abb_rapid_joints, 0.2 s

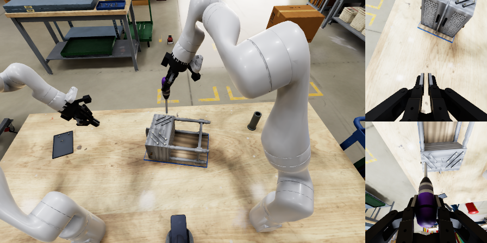R joints 61 28 56 79 -48 77 -108, 505 18 346, 10 42 -90, -97 26 2, 33. L joints -62 51 -65 98 15 60 76, 477 365 167, 0 -53 -85, -98 -19 11, 8. Camera -84 -5 821, 63 -4 -77, -7 -100 0
T_ROB_R: MoveAbsJ [61.4,28.3,56.1,78.8,-48.2,77.1,-107.8], vmax, fine, tool0;
T_ROB_R: g_MoveTo 32.8;
T_ROB_L: MoveAbsJ [-62.5,51.3,-65.0,97.9,15.2,59.8,76.2], vmax, fine, tool0;
T_ROB_L: g_MoveTo 7.6;

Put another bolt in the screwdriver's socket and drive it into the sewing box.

T_ROB_R: MoveAbsJ [61.4,29.4,56.4,78.1,-46.5,77.4,-108.0], vmax, fine, tool0;
T_ROB_R: g_MoveTo 21.8;
T_ROB_L: MoveAbsJ [-61.6,49.6,-59.9,96.2,18.8,60.4,74.2], vmax, fine, tool0;
T_ROB_L: g_MoveTo 8.8;
